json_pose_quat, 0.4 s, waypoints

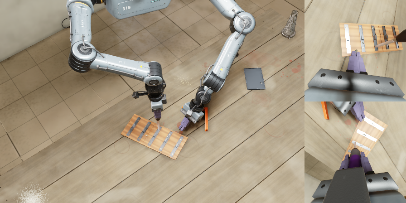R 445 -57 171, 0 0 -100, 99 -17 0, 33. L 502 47 65, 18 -56 -81, -87 -47 13, 2. Base. Camera 1356 -250 1563, -57 11 -81, 28 96 -7
{"right": {"position": [0.445, -0.057, 0.171], "rotation": [0.002, -0.765, -0.644, -0.001], "gripper": 0.033}, "left": {"position": [0.502, 0.047, 0.065], "rotation": [0.208, 0.827, -0.472, 0.226], "gripper": 0.002}, "base": [0.000, 0.000, 0.000]}

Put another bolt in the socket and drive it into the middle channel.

{"right": {"position": [0.444, -0.057, 0.167], "rotation": [0.003, -0.765, -0.644, -0.002], "gripper": 0.000}, "left": {"position": [0.528, -0.007, 0.058], "rotation": [0.196, 0.777, -0.532, 0.274], "gripper": 0.000}}
